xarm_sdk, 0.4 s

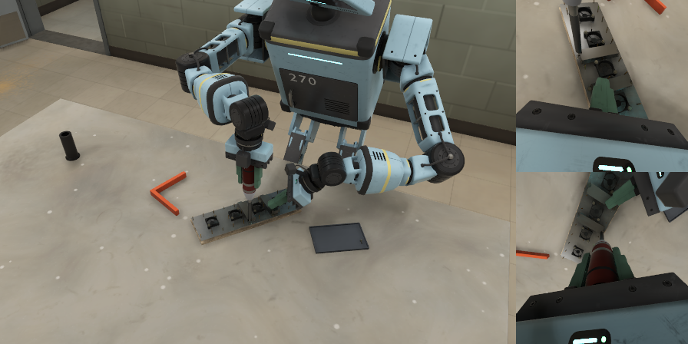R 575 -27 174, 0 -1 -100, -1 100 -1, 36. L 505 13 43, 27 -70 -66, -93 -36 0, 0. Base. Camera 1352 357 921, -70 -32 -64, -42 91 0
right.set_servo_cartesian([575.4, -26.8, 174.4, -179.5, 0.2, -179.3])
right.set_gripper_position(280)
left.set_servo_cartesian([504.5, 12.6, 43.0, -179.8, -48.3, -69.4])
left.set_gripper_position(0)
base.move(0.0, 0.0, 0.0)

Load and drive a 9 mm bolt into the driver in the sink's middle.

right.set_servo_cartesian([576.0, -26.4, 167.0, -179.5, 0.2, -179.3])
right.set_gripper_position(206)
left.set_servo_cartesian([504.0, 13.4, 38.2, -179.9, -47.7, -69.2])
left.set_gripper_position(2)
